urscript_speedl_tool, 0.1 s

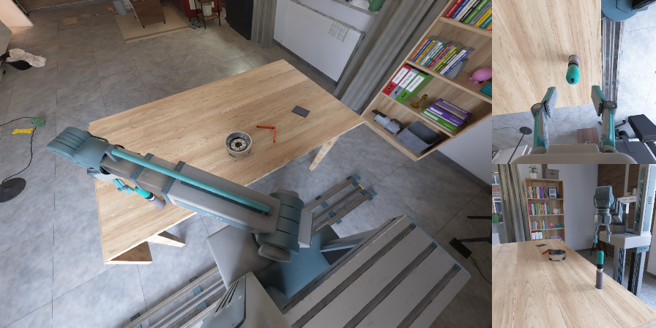R -442 562 263, 0 100 1, 40 1 -92, 60. Base. Camera 844, 0 85 52, 100 0 0

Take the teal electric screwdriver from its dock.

speedl(in_tool([0.000, 0.002, 0.010, 0.00, 0.00, 0.00]), a=5)
rq_move(95)
set_base([0.000, 0.000, 0.00])
